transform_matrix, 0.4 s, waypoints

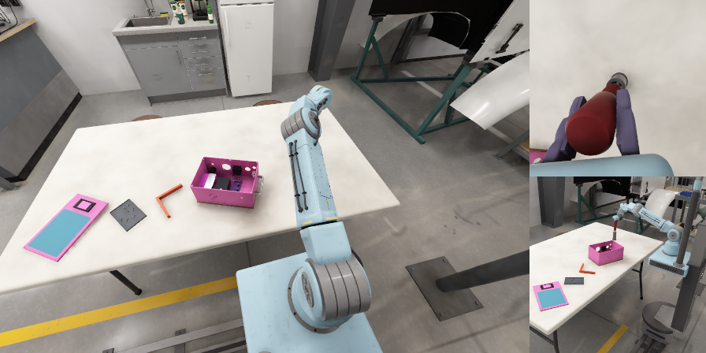R 789 -269 964, 44 -8 -89, -17 -98 1, 34. Base. Camera 14 165 1568, 61 -16 -78, -25 -97 0
matrix: 0.880 -0.173 0.442 0.789 -0.152 -0.985 -0.084 -0.269 0.450 0.007 -0.893 0.964; gripper: 0.034
base: 0.000 0.000 0.000

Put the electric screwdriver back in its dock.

matrix: 0.887 -0.172 0.430 0.788 -0.150 -0.985 -0.084 -0.270 0.437 0.010 -0.899 0.956; gripper: 0.000
